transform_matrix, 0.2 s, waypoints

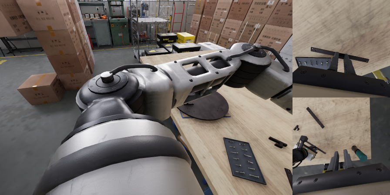R 475 -192 293, 18 2 -98, 8 -100 0, 16. L 472 27 59, 0 0 -100, -67 -74 0, 17. Base. Head 75 40. Camera 62 82 458, 20 74 -64, 97 -26 0
right matrix: 0.980 0.078 0.182 0.475 0.077 -0.997 0.016 -0.192 0.183 -0.002 -0.983 0.293; gripper: 0.016
left matrix: 0.742 -0.671 0.005 0.472 -0.671 -0.742 -0.002 0.027 0.005 -0.002 -1.000 0.059; gripper: 0.017
base: 0.000 0.000 0.000
head: 1.310 0.698

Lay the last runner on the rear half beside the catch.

right matrix: 0.980 0.078 0.182 0.475 0.077 -0.997 0.015 -0.192 0.183 -0.001 -0.983 0.293
left matrix: 0.655 -0.756 0.005 0.472 -0.756 -0.655 -0.002 0.065 0.005 -0.002 -1.000 0.078; gripper: 0.009
